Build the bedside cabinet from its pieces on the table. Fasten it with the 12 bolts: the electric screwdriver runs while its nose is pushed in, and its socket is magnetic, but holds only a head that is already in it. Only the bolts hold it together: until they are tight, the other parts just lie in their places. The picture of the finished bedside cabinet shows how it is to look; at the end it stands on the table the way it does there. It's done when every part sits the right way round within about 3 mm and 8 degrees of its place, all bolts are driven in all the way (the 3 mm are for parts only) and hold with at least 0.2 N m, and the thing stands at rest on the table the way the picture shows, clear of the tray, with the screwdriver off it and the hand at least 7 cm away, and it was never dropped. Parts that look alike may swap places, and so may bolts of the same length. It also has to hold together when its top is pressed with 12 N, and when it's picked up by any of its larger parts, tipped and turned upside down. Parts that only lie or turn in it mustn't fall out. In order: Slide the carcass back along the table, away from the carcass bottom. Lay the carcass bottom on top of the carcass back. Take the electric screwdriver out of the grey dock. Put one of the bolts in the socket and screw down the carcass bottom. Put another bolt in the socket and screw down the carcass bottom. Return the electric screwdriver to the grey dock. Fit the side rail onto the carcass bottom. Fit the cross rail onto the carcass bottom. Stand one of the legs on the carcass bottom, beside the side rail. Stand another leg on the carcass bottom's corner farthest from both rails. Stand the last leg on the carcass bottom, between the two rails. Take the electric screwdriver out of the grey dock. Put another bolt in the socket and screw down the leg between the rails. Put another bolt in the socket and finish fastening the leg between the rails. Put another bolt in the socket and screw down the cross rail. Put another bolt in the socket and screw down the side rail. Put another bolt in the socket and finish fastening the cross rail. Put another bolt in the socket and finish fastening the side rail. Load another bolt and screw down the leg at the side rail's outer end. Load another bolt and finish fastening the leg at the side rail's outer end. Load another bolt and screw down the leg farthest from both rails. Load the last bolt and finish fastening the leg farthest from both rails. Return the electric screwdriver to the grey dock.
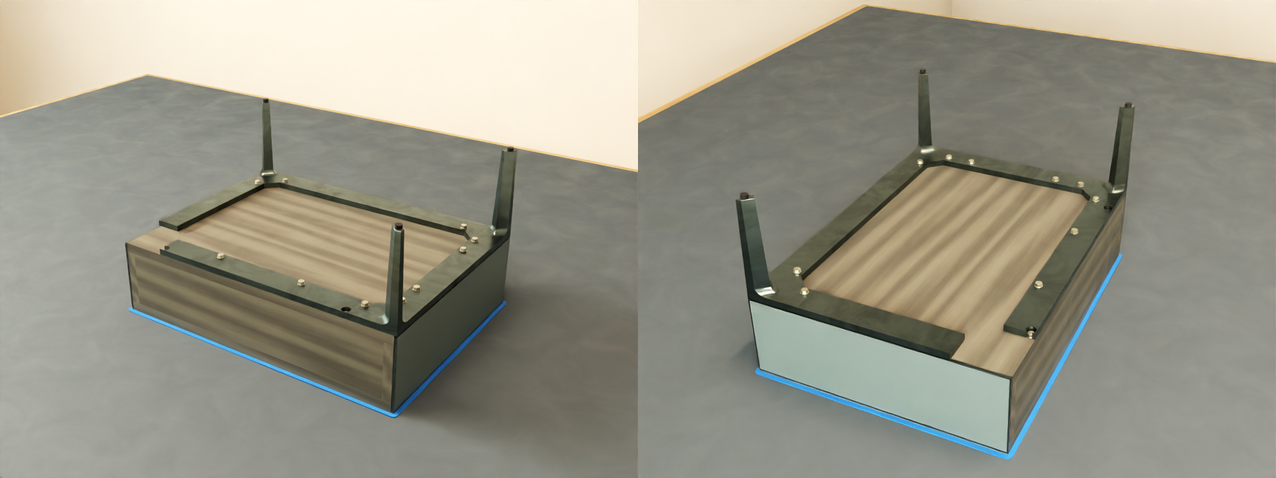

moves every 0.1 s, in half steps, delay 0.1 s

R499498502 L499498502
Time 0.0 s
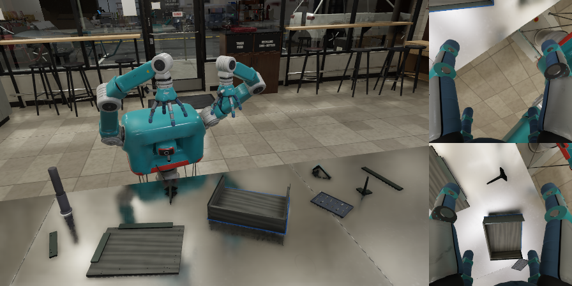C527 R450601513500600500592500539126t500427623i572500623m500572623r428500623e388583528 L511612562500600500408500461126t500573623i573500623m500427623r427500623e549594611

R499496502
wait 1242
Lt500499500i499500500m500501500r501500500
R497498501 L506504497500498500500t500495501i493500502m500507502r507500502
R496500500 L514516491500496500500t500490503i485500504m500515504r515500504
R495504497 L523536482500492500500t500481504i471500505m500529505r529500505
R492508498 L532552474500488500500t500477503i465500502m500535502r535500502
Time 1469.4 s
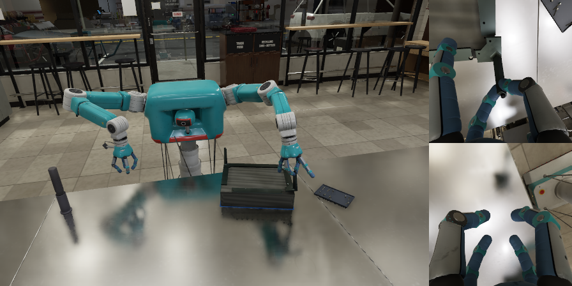C527 R393666522500600500589500546041t500473623i528500623m500527623r473500623e335595561 L575654487519596479577499564000t500505621i576500622m500494620r417500619e562596571

L503498499502502505500
L504502497500502509500
L504502497502504510500
L503502499502504510500
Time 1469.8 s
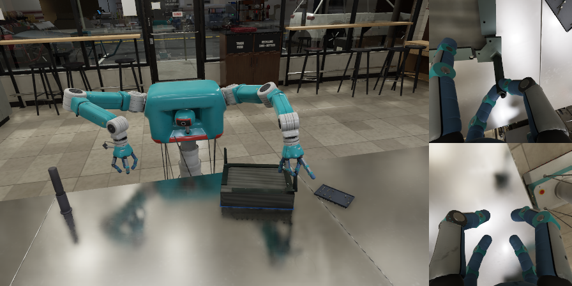C527 R393666522500600500589500547041t500473623i528500623m500527623r473500623e335595561 L576655486513597480578503562000t500505621i576500622m500494620r417500619e562599569

L503502499501502512500
L503500499500502509500
L502498501500502504500
hold
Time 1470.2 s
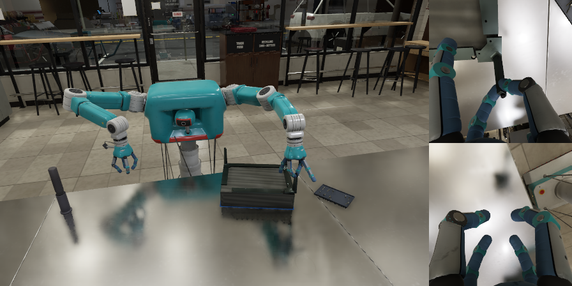C527 R393666522500600500589500547041t500473623i528500623m500527623r473500623e335595561 L576655485506598480579507561000t500505621i576500622m500494620r417500619e561601568

hold
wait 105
L497498501
L496500500
L496502500
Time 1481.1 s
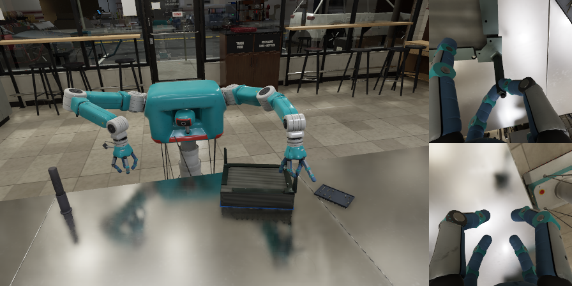C527 R393666522500600500589500547041t500473623i528500623m500527623r473500623e335595561 L576656485507598480579507561000t500505621i576500622m500494620r417500619e561601568

L497502501
L497500505
L496498507
L496494507
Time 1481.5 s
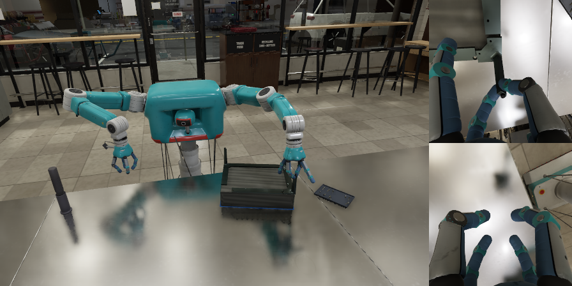C527 R393666522500600500589500547041t500473623i528500623m500527623r473500623e335595561 L575657486507598480579507561000t500505621i576500622m500494620r417500619e562601569

L495496504
hold
L499498502
L499500502
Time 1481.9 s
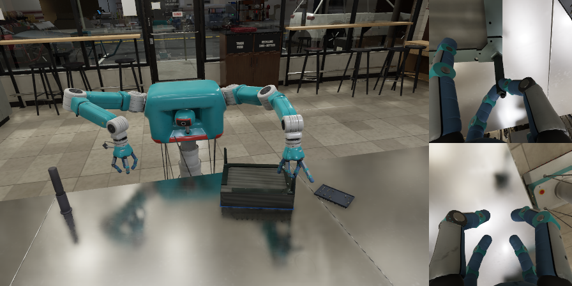C527 R393666522500600500589500546041t500473623i528500623m500527623r473500623e335595561 L575657486507598480579507561000t500505621i576500622m500494620r417500619e562601569

L499500502
L499500502
L499502502
L501502503m500518487
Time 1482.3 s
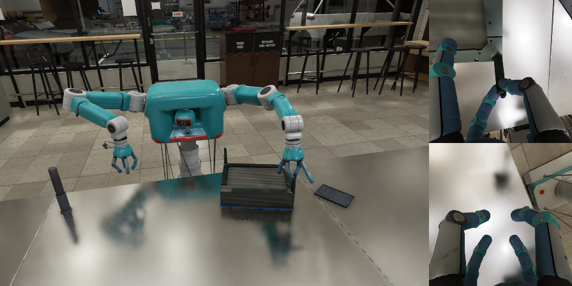C527 R393666522500600500589500546041t500473623i528500623m500527623r473500623e335595561 L575657486507598480579507561000t500505621i576500622m500495620r417500619e562601569

L499496502
L499496502
hold
Lt500490494
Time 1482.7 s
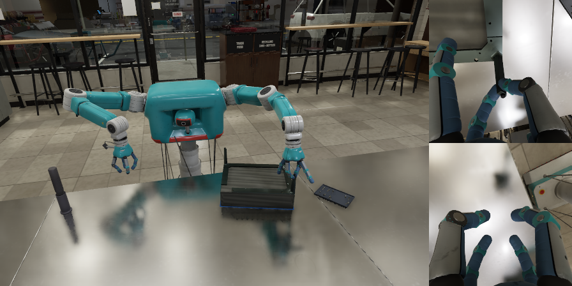C527 R393666522500600500589500546041t500473623i528500623m500527623r473500623e335595561 L575657486507598480579507561000t500505621i576500622m500495620r417500619e562601569

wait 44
Lt500493496m500514491
Lt500497498m500505497r499500500
Lt500501500m500499500
Lt500502500m500498500
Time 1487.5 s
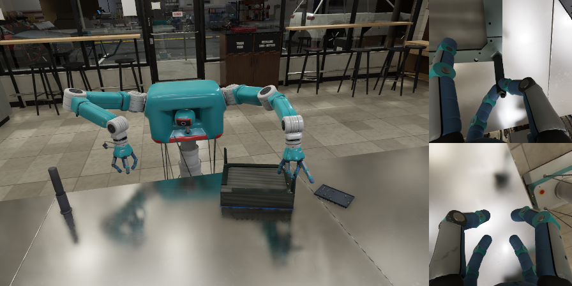C527 R393666522500600500589500547041t500473623i528500623m500527623r473500623e335595561 L575657486507598480579507561000t500505621i576500622m500494620r417500619e562601569

Lt500503500m500497500
Lt500504500m500496500r501500501
Lt500512501i510500494m500489501r494500496
Lt500511501i512500493m500490502r492500494
Lt500509501i513500492m500491502r494500495
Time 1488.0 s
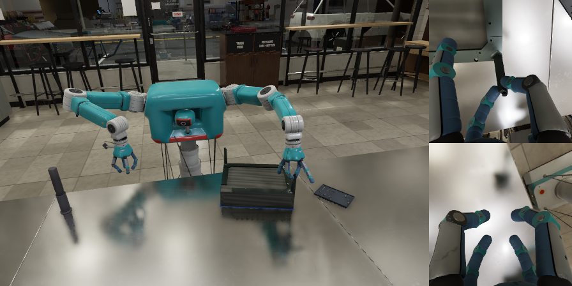C527 R393666522500600500589500546041t500473623i528500623m500527623r473500623e335595561 L575657486507598480579507561014t500514622i579500620m500487621r415500617e562601569

Lt500504501i513500491r496500497
Lm500497501r491500493
L501490503i507500495m500498501
L500482504t500501500r494500495
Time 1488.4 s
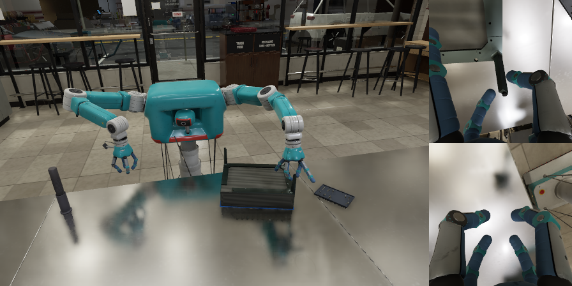C527 R393666522500600500589500547041t500473623i528500623m500527623r473500623e335595561 L575657486507598480579507561026t500520623i593500611m500481623r409500613e562601569

L501470503i502500498r497500497
L501460503t500503500m500497500r498500498
L501456503r498500498
L501458503m500497500r497500497
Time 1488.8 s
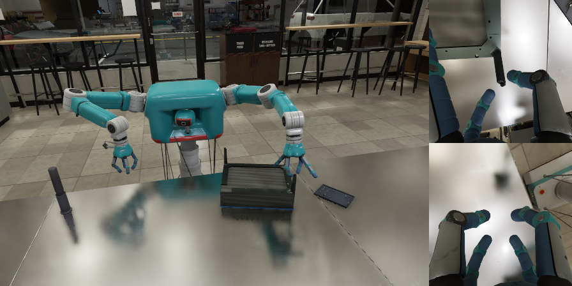C527 R393666522500600500589500547041t500473623i528500623m500527623r473500623e335595561 L575651486506598480579507561030t500522623i596500609m500479623r406500611e561598569

L499466502t500501500
L499478502
L499488502r498500498
hold
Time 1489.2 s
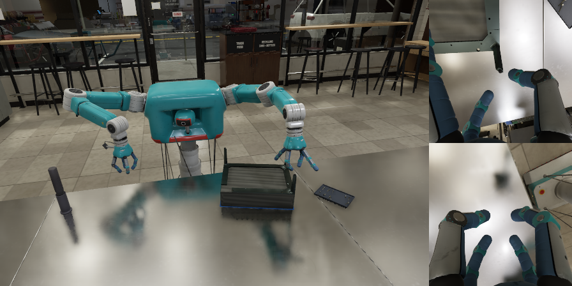C527 R393666522500600500589500546041t500473623i528500623m500527623r473500623e335595561 L575645486506598480579507561034t500523623i596500608m500477623r406500611e560596569

hold
hold
Lr498500498
hold
hold
Lr498500498
hold
Lr498500498
Lr498500498
Lr498500498
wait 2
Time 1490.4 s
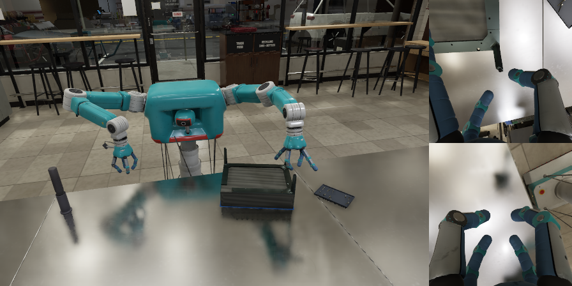C527 R393666522500600500589500546041t500473623i528500623m500527623r473500623e335595561 L575645486506598480579507561034t500523623i596500608m500476623r410500614e560596569

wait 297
R497496501t500499500m500501500r499500500
R488490496500504500500
R477482488500512500500t500498500i502500500m500502500r498500500
R461470480500520500500
R447458472500526500500t500497500i503500500m500503500r497500500
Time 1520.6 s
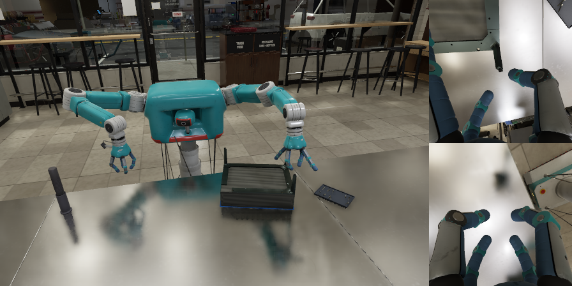C527 R390664520500600500591500541044t500471623i528500623m500529623r472500623e333594563 L575645486506598480579507561034t500523623i596500608m500476623r410500614e560596569

R434450470500532500500t500498500m500502500
R430446470500534500500t500497500i503500500m500503500r497500500
R426448468500534500500
R424450467500536500500t500497500i503500500m500503500r497500500
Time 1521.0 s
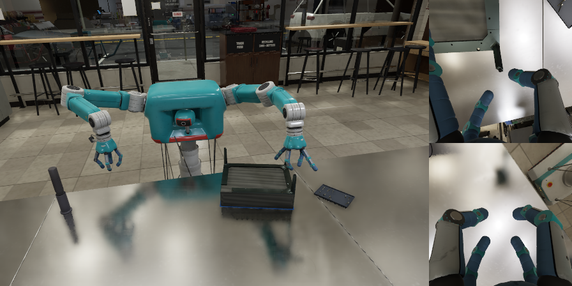C527 R377654513500600500598500521049t500469623i531500623m500531623r469500623e330592568 L575645486506598480579507561034t500523623i596500608m500476623r410500614e560596569

R426448464499536502500e497486510
R428446460499534502500t500497500i503500500m500503500r497500500
R425448459500534500500
R421452461500534500500t500497500i503500500m500503500r496500500
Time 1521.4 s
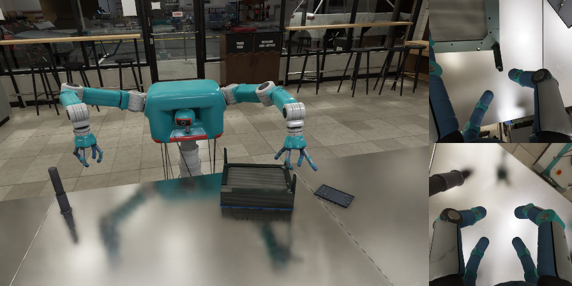C527 R359642504500600500600500491056t500465623i534500623m500534623r466500623e329590570 L575645486506598480579507561034t500523623i596500608m500476623r410500614e560596569

R419462460499536502500r497500500
R419474460499534502500t500497500i503500500m500503500r497500500
R421490461500532500500
R429500468500528500500i502500500m500502500r498500500
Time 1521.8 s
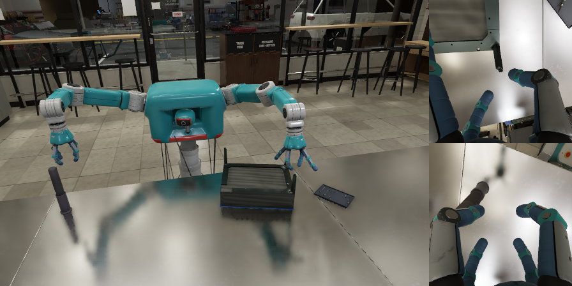C527 R341635495500600500594500465061t500462623i537500623m500537623r463500623e332591565 L575645486507598480579507561034t500523623i596500608m500476623r410500614e560596569

R448500478499520502500
R469496486499512502500e516500486
R485496494499506502500
hold
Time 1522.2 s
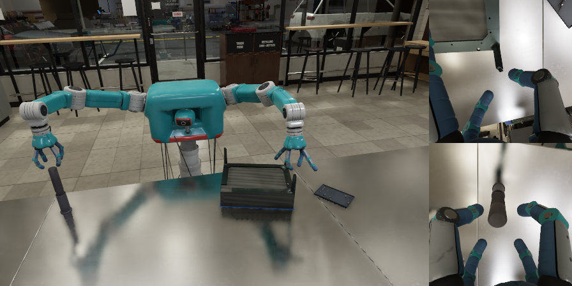C527 R332636490500600500589500453063t500462623i538500623m500538623r462500623e335592562 L575645486507598480579507561034t500523623i596500608m500476623r410500614e560596569

hold
hold
hold
hold
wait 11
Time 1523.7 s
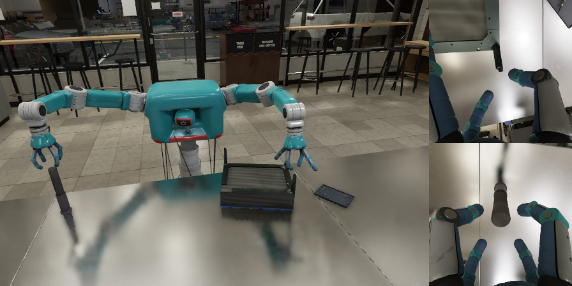C527 R331636490500600500588500453063t500462623i538500623m500538623r462500623e336592562 L575645486507598480579507561034t500523623i596500608m500476623r410500614e560596569

hold
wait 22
R499502502
R499510502
R499524502
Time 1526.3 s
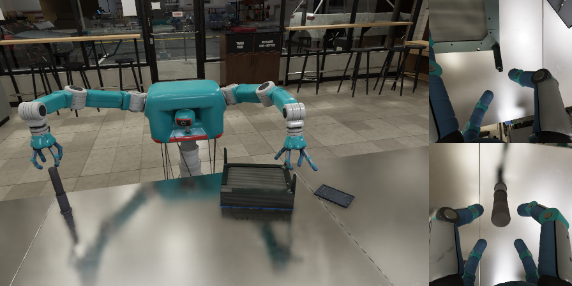C527 R331636490500600500588500453063t500462623i538500623m500538623r462500623e335592562 L575645486506598480579507561034t500523623i596500608m500476623r410500614e560596569

R502544501
R502558501
R500568500
R499564502
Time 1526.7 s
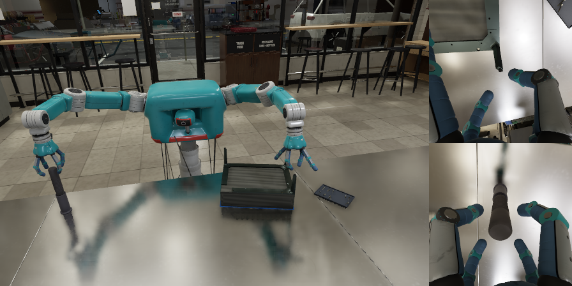C527 R331648490500600500588500453063t500462623i538500623m500538623r462500623e333597562 L575645486506598480579507561034t500523623i596500608m500476623r410500614e560596569

R501552503
R501536503
R501524503e500504500
R499512502
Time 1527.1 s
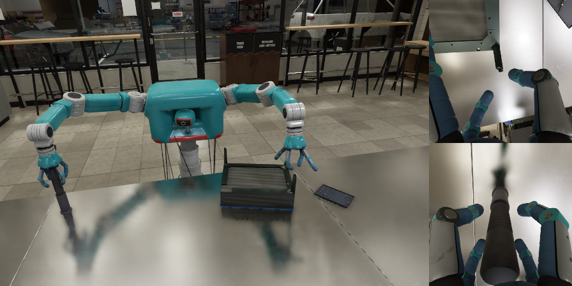C527 R331659490500600500588500453063t500462623i538500623m500538623r462500623e332600562 L575645486506598480579507561034t500523623i596500608m500476623r410500614e560596569

hold
hold
hold
hold
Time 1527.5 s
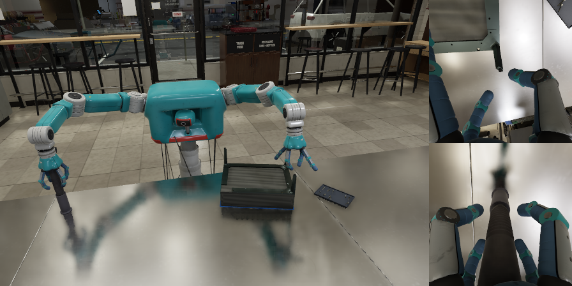C527 R331660490500600500588500453063t500462623i538500623m500538623r462500623e332600562 L575645486507598480579507561034t500523623i596500608m500476623r410500614e560596569

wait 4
R499500502
R498502504
R498502504
R499502502
R499502502
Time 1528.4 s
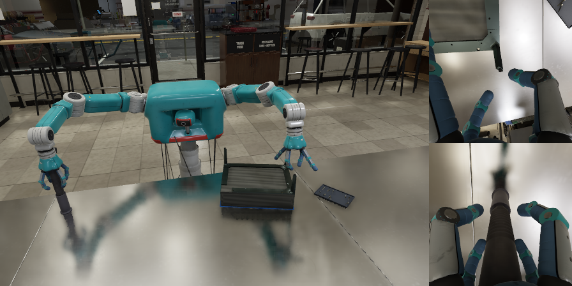C527 R331661490500600500588500453063t500462623i538500623m500538623r462500623e332600562 L575645486507598480579507561034t500523623i596500608m500476623r410500614e560596569

R502502501
R501502503
R499504502
R499504502
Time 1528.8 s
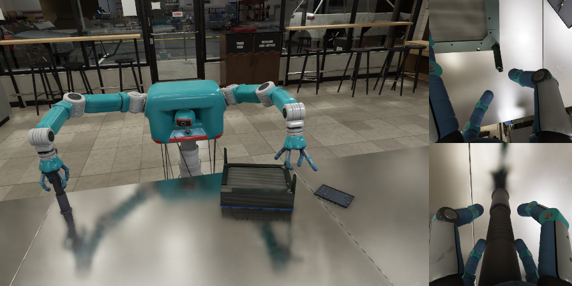C527 R331662490500600500588500453063t500462623i538500623m500538623r462500623e332601562 L575645486506598480579507561034t500523623i596500608m500476623r410500614e560596569

R502506501
R499498502
hold
hold
